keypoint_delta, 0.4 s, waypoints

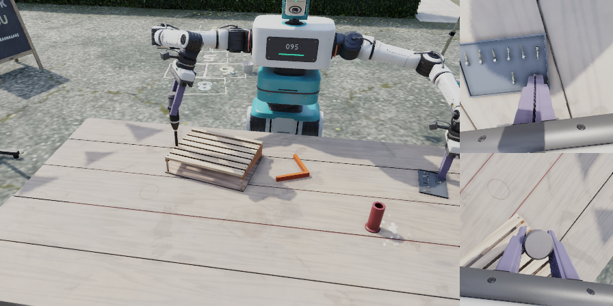R -211 639 1233, -32 94 -13, -37 0 93, 36. L 805 860 1126, 0 100 0, 33 0 94, 1. Base. Camera 875, 0 56 83, 100 0 0

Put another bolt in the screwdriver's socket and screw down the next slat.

R499504500495501514506501485 L500499500499500496502500504 B500500500
